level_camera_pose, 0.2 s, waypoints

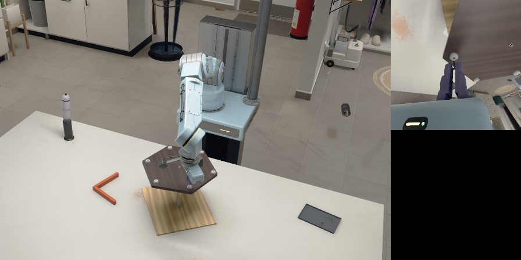R 39 1027 1229, 4 99 11, -38 -8 92, 6. Base. Camera 1266, 3 56 83, 100 -6 0
R510757557504599511462492592006 B500500500

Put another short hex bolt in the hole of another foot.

R510758558504599511462491592000
